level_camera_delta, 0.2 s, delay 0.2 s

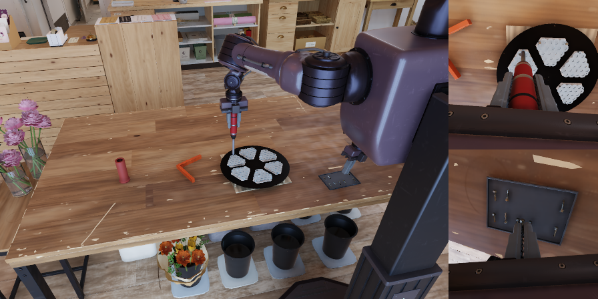R 504 825 1012, -24 97 -5, 85 24 47, 2. L 34 681 1156, 0 100 0, 98 0 20, 29. Base. Camera 1644, -1 58 82, 100 1 0

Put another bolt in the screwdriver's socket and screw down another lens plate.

R461485515509462541498 L500504501500500500471
